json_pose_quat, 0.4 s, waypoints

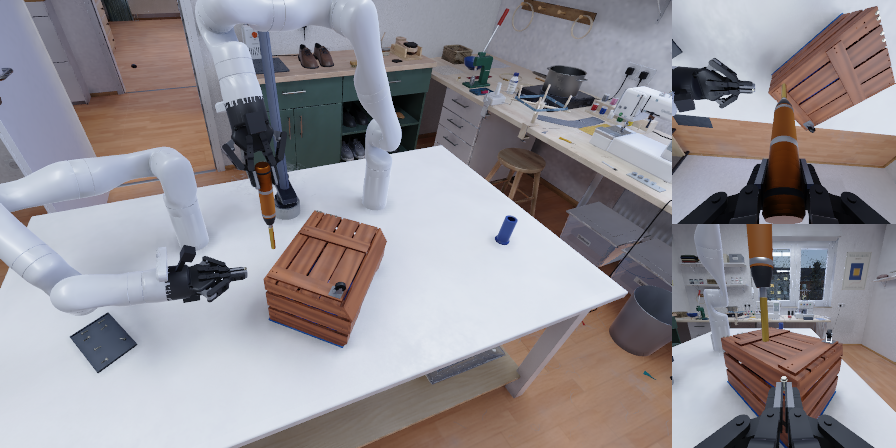R 421 -222 182, 0 99 -15, 100 0 0, 2. L 392 -125 417, 47 7 -88, -14 99 1, 31. Camera 1016 -216 807, -71 29 -64, 36 93 3
{"right": {"position": [0.421, -0.222, 0.182], "rotation": [0.459, -0.537, -0.536, -0.461], "gripper": 0.002}, "left": {"position": [0.392, -0.125, 0.417], "rotation": [0.243, -0.066, 0.968, 0.020], "gripper": 0.031}}

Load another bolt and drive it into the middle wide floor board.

{"right": {"rotation": [0.460, -0.537, -0.536, -0.462]}, "left": {"position": [0.419, -0.186, 0.416], "rotation": [0.248, -0.066, 0.966, 0.016], "gripper": 0.001}}
